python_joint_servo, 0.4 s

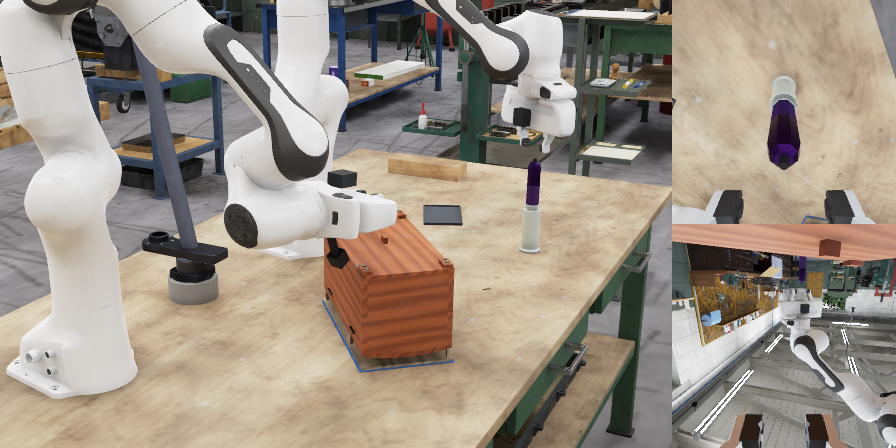R joints 27 -10 -5 158 120 67 27, 425 -65 285, 25 96 -7, -97 25 -1, 25. L joints 1 -2 -26 133 -1 48 -146, 514 572 249, -1 -1 -100, 85 -53 0, 50. Camera 1131 -1455 757, -46 83 -32, 88 48 -1
right.servo_j([0.471, -0.183, -0.089, 2.765, 2.094, 1.174, 0.463])
right.gripper.move(0.025)
left.servo_j([0.015, -0.030, -0.452, 2.329, -0.010, 0.846, -2.557])
left.gripper.move(0.050)

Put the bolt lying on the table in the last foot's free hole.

right.servo_j([0.472, -0.183, -0.089, 2.766, 2.095, 1.173, 0.464])
left.servo_j([0.014, -0.051, -0.450, 2.320, -0.023, 0.871, -2.547])
